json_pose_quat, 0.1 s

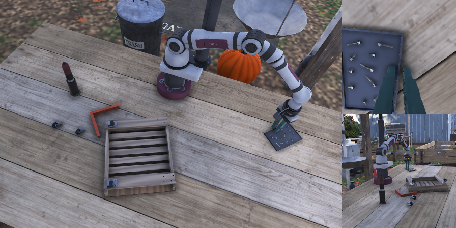R 60 516 18, 0 0 -100, -70 -71 0, 11. Camera 806 200 986, -54 -13 -83, -33 94 7
{"arm": {"position": [0.060, 0.516, 0.018], "rotation": [0.000, 0.925, -0.381, 0.000], "gripper": 0.011}}

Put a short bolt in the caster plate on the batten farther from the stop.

{"arm": {"position": [0.060, 0.515, 0.017], "gripper": 0.000}}
